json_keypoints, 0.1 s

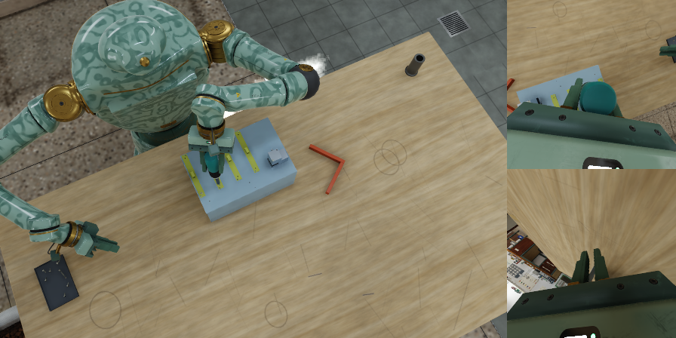R 524 -293 128, 39 52 -76, -80 -23 -56, 11. L 489 63 315, 41 -23 -88, -50 -86 -1, 33. Base. Camera 864 8 1384, -29 13 -95, 43 90 0
{"right": {"points": [477.2, -355.4, 219.7, 536.0, -289.4, 137.1, 511.6, -296.3, 119.9]}, "left": {"points": [438.9, 90.5, 421.0, 475.1, 39.6, 315.1, 502.0, 85.6, 315.6]}, "base": [0.0, 0.0, 0.000]}

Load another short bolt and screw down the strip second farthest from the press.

{"right": {"points": [481.3, -373.0, 217.6, 537.0, -316.6, 126.2, 509.3, -318.8, 113.1]}, "left": {"points": [438.3, 90.4, 422.2, 483.0, 54.0, 316.5, 493.1, 71.3, 316.7]}, "base": [-0.1, 0.0, 0.000]}
